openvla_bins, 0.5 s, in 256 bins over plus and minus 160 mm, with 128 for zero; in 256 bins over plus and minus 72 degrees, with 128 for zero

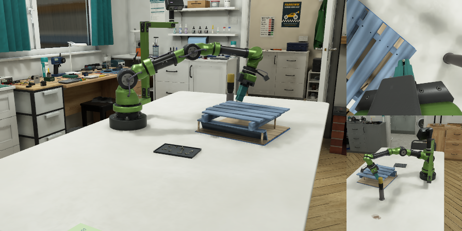R 315 -82 1668, -32 93 15, -23 -23 95, 6. Camera 430, 0 -97 -24

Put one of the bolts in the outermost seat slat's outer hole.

127 128 128 128 128 128 57
